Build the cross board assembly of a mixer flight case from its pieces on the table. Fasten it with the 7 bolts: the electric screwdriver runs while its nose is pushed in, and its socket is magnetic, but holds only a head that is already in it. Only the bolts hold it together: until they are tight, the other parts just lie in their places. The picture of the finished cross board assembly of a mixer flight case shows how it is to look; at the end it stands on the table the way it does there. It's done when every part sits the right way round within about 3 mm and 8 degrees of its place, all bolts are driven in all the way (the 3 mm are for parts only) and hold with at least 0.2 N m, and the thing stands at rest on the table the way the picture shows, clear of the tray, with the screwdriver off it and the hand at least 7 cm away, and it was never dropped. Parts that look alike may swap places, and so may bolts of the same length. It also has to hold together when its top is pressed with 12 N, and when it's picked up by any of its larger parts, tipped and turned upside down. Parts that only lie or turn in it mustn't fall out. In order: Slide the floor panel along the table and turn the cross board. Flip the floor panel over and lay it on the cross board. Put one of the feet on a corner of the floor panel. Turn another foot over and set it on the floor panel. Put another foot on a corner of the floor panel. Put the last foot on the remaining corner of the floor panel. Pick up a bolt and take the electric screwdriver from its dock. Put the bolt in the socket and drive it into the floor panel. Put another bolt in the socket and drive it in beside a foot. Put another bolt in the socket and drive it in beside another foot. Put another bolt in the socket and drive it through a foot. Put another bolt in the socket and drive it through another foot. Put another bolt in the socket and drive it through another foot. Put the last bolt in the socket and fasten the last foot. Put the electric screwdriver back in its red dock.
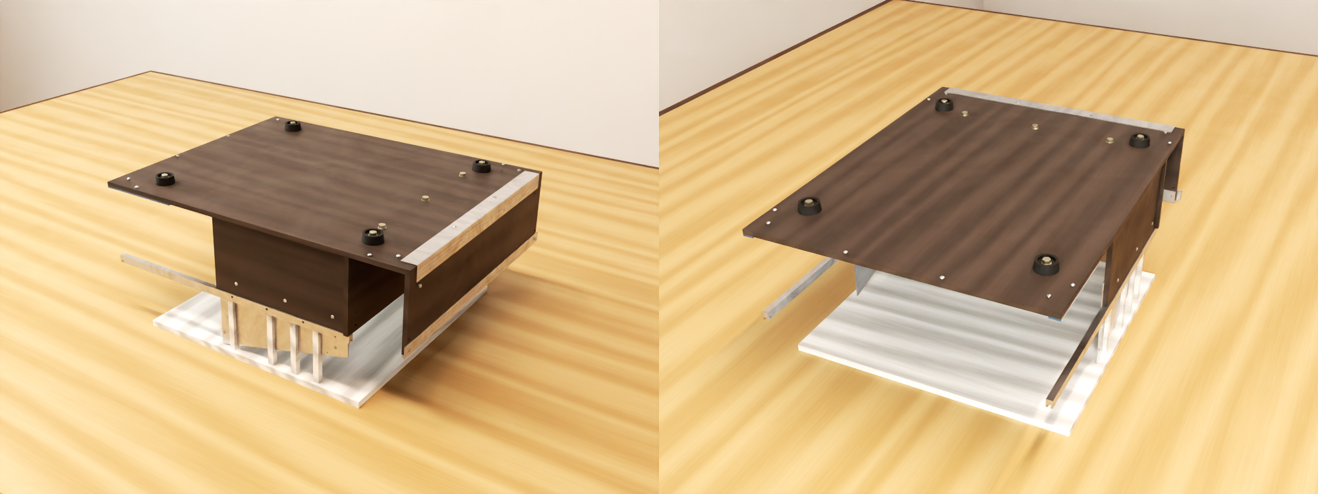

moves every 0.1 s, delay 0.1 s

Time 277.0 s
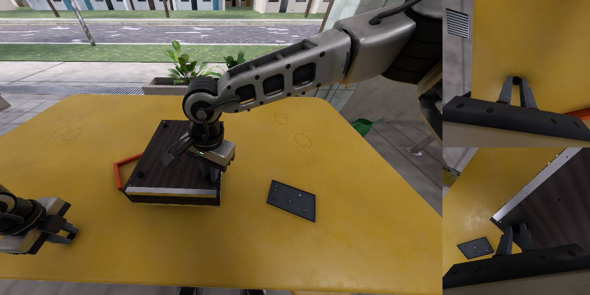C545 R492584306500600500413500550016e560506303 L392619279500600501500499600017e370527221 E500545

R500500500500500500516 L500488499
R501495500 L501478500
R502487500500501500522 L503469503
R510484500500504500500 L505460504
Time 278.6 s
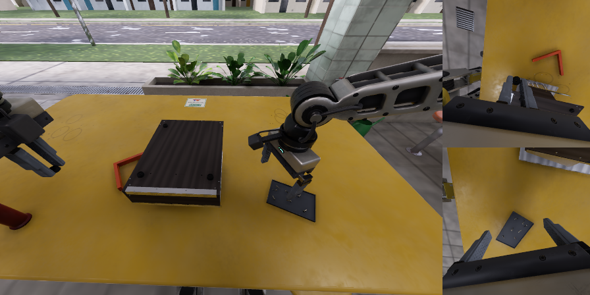C545 R538588307499600500468500595109e601506286 L415562298499600500500500600017e370529242 E500545

R533531500500519499500e523524486 L540501534
R530528500501517499500e523529484 L539502533
R526524501500514500500e519528484 L539502531
R520517501500511500500 L539500530e526491540
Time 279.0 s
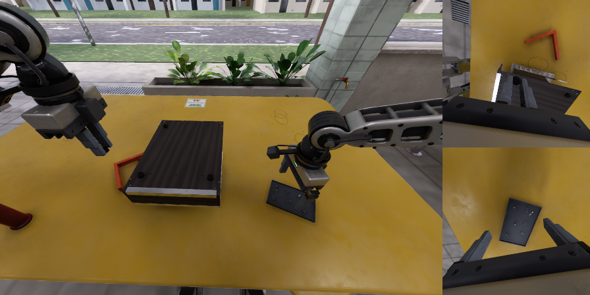C545 R552601307500600500494500600109e611517280 L432563312499600500500500600017e377530267 E500545

R515513500500508499500 L539501531
R509507501 L539500532e531491536
R504503501500501500500e502503497 L540500533500500499500e534487533
L540499533
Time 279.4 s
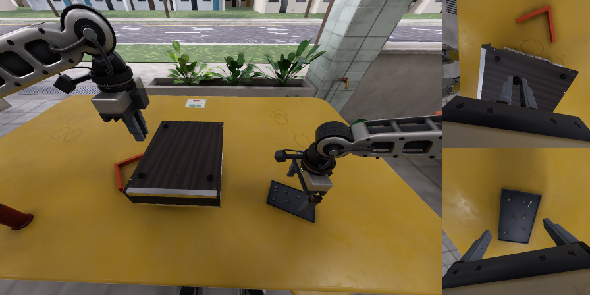C545 R557607308500600500504500600109e615522276 L449564326499600500500500600017e390528284 E500545

R500500499 L540500532e539490528
L541499532
L540500532
L540502532
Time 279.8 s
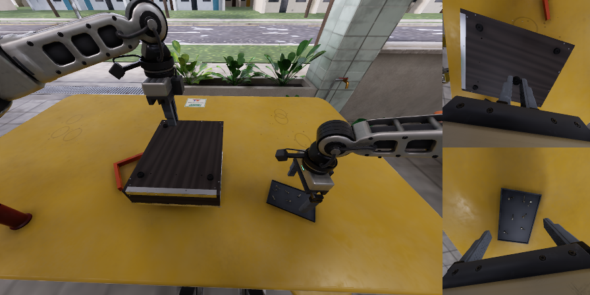C545 R557606308500600500504500600109e615522275 L467562340500600499500501600017e407521297 E500545

L539505532
L537512531
L534519530
L529524525
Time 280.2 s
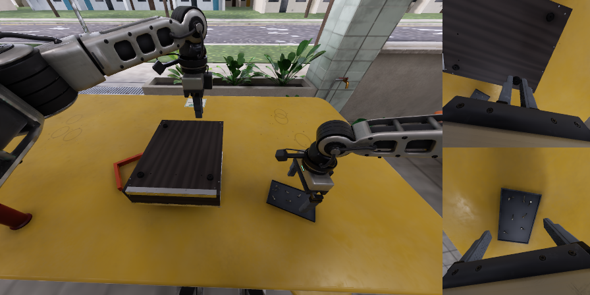C545 R557606308500600500504500600109e615522276 L484566353500600499500501600017e428521305 E500545

L523526519
L517523513
L511518510
L505511506
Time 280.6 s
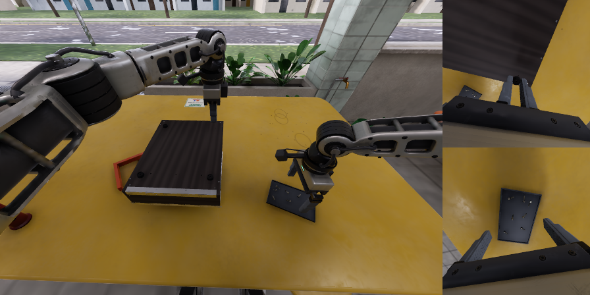C545 R557606308500600500504500600109e615522276 L493576360500600500500500600017e444526307 E500545

hold
L500501500
hold
hold
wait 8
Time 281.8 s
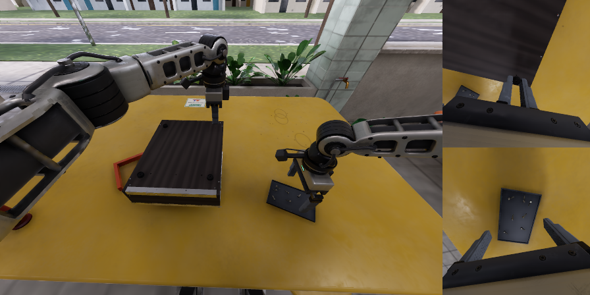C545 R557606308500600500504500600109e615522275 L494577361500600500500500600017e446527307 E500545

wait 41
R500500500500500500496
R499500501500499500500 L501504500
R499499501500496500496 L501510501
R499499501500492500500 L501514501
R499499502500489500496 L501513500
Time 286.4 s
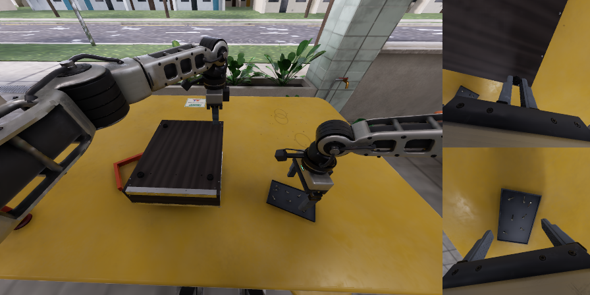C545 R557605308500600500501500600101e615522276 L494580362500600500500500600017e447528307 E500545

R499498503501487499500 L501509500
R499498503501484499496 L500506500
R500498503500482499500 L500503500
R500498503500482499496
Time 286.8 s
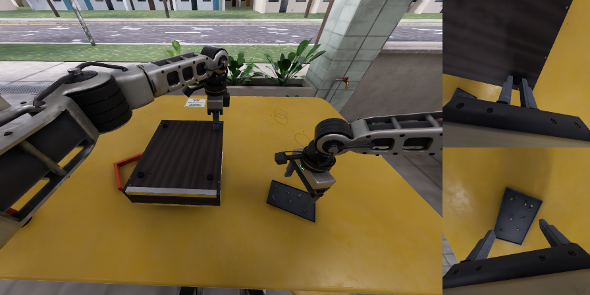C545 R557605309501600501482499598093e614521277 L494584362500600500500500600017e447530307 E500545

R500498503500482499500
R499498503500482499496 L500500500
R499499503500482499500
R500499503501482499496e498496502
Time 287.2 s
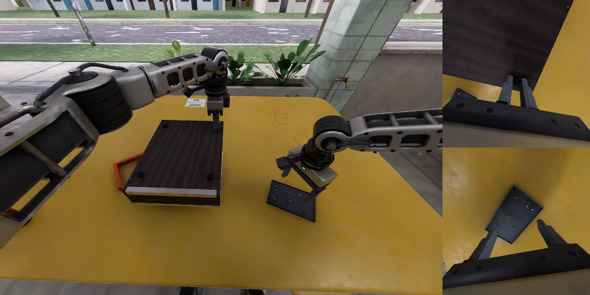C545 R557604310502600501456500590085e614521277 L494584362500600500500500600017e447530307 E500545

R500500503501482500500
R499501503500482500496
R499502503500482499500
R499502503501482499496
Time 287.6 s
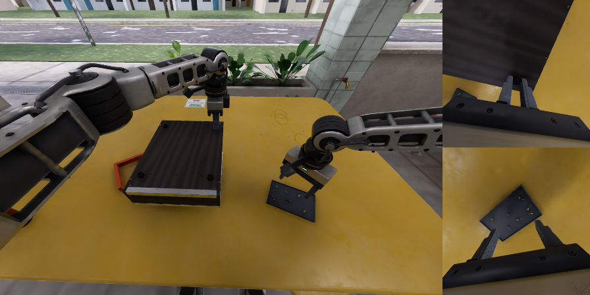C545 R556604312502600503433500574077e613520278 L494584362500600500500500600017e447530307 E500545

R500503502501482499500
R500504501501482500496e502507499
R499504501501482500500
R500504502501482500496
